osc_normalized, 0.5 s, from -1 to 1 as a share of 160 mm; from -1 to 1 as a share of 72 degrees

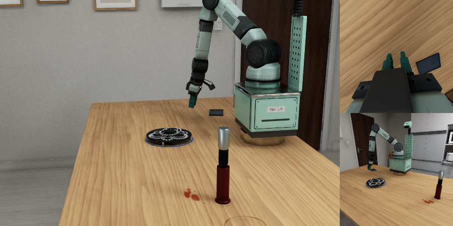R 250 -382 83, 13 -26 -96, -42 -89 19, 24. Camera 613 1656 594, -11 -96 -26, -99 12 -2

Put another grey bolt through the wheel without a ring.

[-0.357, -0.300, -0.049, 0.122, -0.035, -0.337, 0.49]
